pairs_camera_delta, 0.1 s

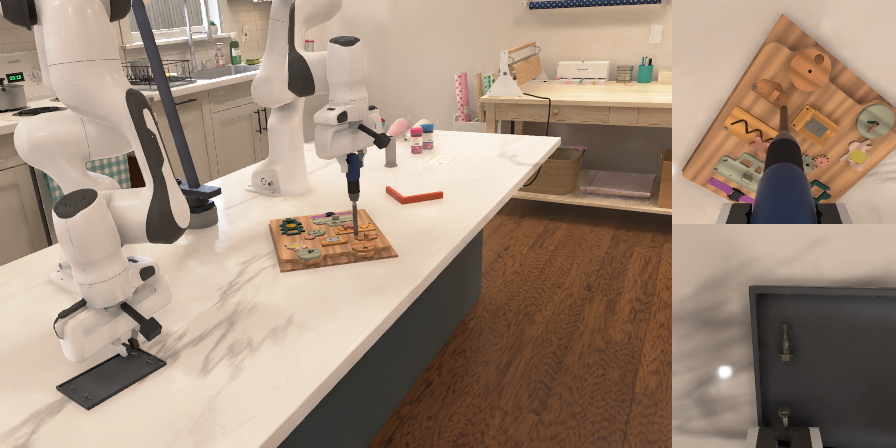R -363 213 1050, 14 88 45, -60 44 -67, 7. L 39 -139 1400, 7 94 34, -68 30 -67, 35. Camera 567, -6 -94 -35

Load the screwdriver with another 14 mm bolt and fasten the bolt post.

R: position x=+0 y=+4 z=+1 rotation rx=+0.1 ry=+0.0 rz=+0.0 grip=+1 | L: position x=+0 y=+4 z=+1 rotation rx=-0.1 ry=+0.0 rz=+0.0 grip=-10
